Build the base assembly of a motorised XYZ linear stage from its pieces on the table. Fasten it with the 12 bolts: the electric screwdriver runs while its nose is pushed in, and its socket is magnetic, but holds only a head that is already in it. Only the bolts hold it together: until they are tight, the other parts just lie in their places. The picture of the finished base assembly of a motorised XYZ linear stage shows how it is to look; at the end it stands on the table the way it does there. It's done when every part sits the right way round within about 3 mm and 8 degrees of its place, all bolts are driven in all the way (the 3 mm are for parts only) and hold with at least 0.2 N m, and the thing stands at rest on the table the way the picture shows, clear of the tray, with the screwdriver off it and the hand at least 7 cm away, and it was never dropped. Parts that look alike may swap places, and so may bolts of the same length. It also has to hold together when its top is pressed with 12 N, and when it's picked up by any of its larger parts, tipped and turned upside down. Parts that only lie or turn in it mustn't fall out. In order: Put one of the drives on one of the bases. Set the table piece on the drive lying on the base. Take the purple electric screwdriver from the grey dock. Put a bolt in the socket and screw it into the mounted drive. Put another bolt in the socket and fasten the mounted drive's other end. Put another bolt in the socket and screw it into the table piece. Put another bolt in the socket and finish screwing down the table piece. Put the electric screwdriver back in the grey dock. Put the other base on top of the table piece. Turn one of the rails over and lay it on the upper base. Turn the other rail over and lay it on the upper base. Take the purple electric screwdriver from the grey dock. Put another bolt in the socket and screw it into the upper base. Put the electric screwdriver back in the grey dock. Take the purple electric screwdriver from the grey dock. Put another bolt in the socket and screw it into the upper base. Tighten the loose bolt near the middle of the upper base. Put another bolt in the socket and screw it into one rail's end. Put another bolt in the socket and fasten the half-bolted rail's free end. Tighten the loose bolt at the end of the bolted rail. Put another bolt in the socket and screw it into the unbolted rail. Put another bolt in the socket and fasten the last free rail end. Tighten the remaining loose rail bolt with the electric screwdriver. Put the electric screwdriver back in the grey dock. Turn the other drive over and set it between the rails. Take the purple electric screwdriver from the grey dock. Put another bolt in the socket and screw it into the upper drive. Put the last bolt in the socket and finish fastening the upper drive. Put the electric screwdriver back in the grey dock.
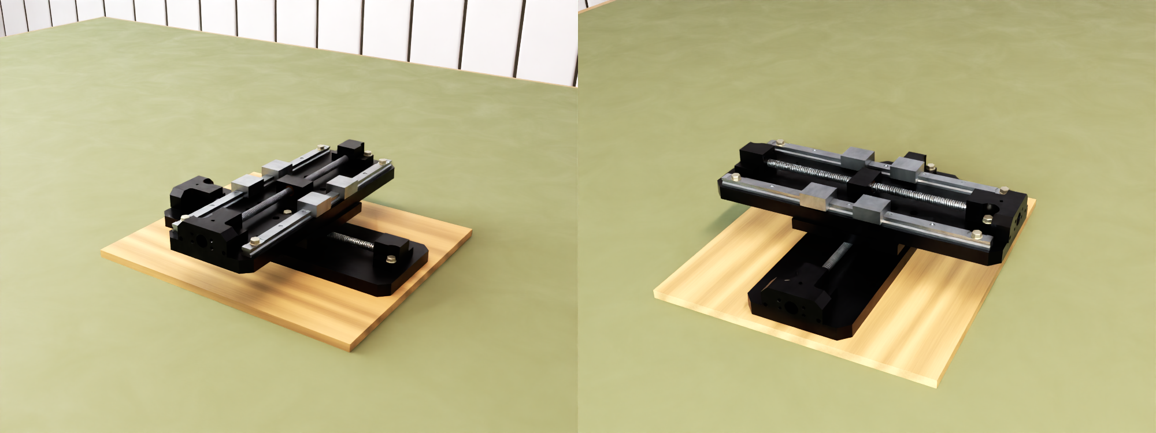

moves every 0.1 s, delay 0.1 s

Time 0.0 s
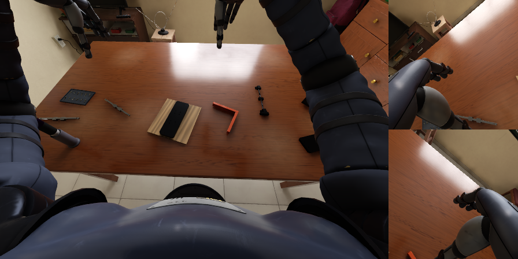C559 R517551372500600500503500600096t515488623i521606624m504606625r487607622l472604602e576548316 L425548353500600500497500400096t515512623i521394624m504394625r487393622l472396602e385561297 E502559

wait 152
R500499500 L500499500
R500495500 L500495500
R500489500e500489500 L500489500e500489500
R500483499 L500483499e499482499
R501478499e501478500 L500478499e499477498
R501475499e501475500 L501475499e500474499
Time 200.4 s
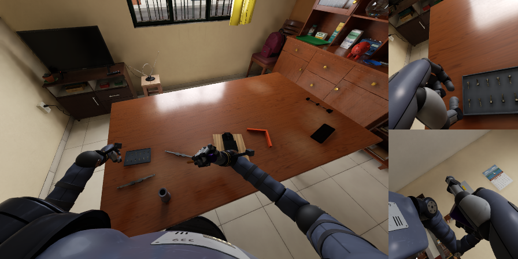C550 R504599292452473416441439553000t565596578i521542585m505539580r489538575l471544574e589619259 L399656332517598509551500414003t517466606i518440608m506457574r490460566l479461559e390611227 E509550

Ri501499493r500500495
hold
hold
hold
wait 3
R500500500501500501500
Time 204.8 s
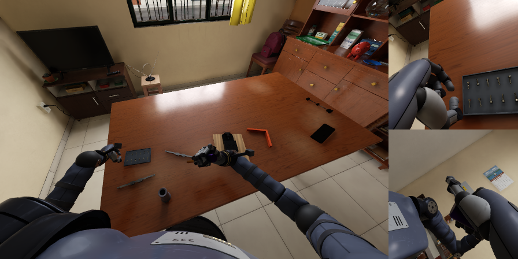C550 R504599292452473416442438553000t565596578i522542585m505539579r489537575l471543574e589619260 L399656332517598509551500414003t517466606i518440608m506457574r490460566l479461559e390611227 E509550

L520501511501487501500
L533504517502480501500
L538508519503478501500e548534527
L536513517502480502500
L528518514502484502500
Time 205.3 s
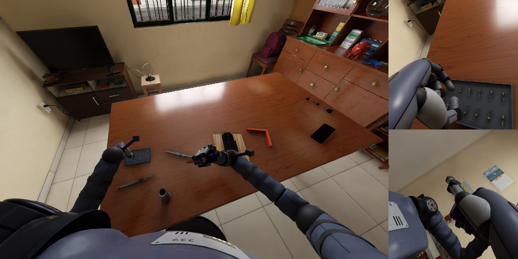C550 R504599292452473416442438553000t565596578i522542585m505539579r489537575l471543574e588619259 L412659340512598517573503432003t517466606i518440608m506457574r490460566l479461559e405623234 E509550

L520520510501489501500
L512516506501493500500
L507509503501496500500
hold
hold
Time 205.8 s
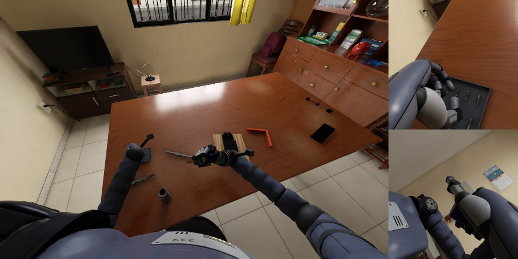C550 R504599292452473416442438553000t565596578i522542585m505539579r489537575l471543574e589619260 L420666344507598520583505445003t517466606i518440608m506457574r490460566l479461559e420630241 E509550

hold
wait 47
L501501501
L504508506499498500500
L507516510498496500500
L506516509498496500500
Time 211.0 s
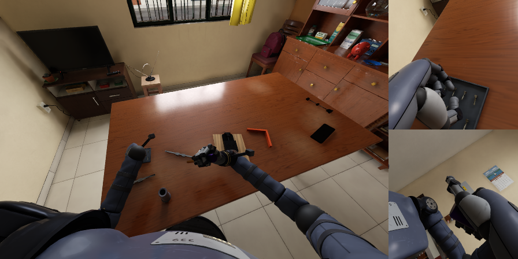C550 R504599292452473416442438553000t565596578i522542585m505539579r489537575l471543574e589619260 L421669346507598519584504446003t517466606i518440608m506457574r490460566l479461559e421631243 E509550

L503512504
L500506500
L499502499
hold
L500500500
